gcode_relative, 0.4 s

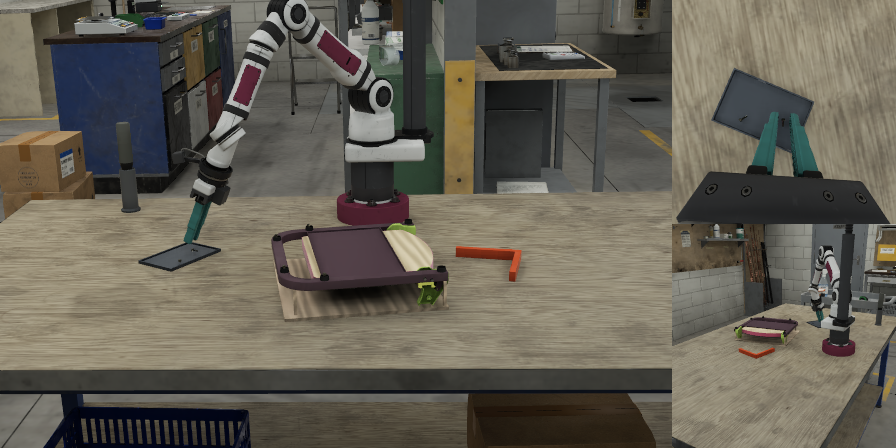R 250 -380 39, -10 -39 -92, -97 26 -1, 16. Camera 2108 45 635, -95 -6 -29, -5 100 -3

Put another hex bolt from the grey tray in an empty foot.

G91 G1 X-2.0 Y-2.6 Z3.2 A11.2 B-3.3 C-4.3 S13.1
